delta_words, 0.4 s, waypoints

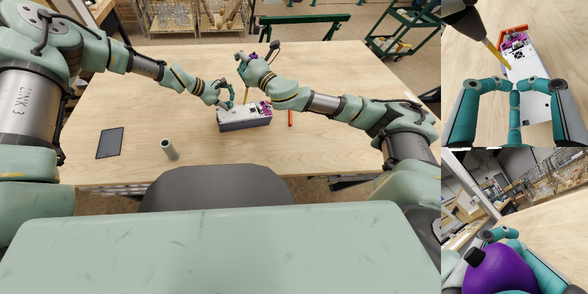R 60 311 546, -55 2 84, 39 89 23, 9, tips 0 -1 137, -14 -8 56, 18 -12 84. L 47 449 466, 79 59 16, 24 -7 -97, 8, tips 0 12 132, 10 -6 132, -11 -6 133. Base. Camera 556, 0 87 49, 100 0 0

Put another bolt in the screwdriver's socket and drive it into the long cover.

R left 1 up 7 away 1 tipaway 0 close 9t500502499i526520463m459514437 L right 0 open 1t500499500i500500500m500500500 B500500500
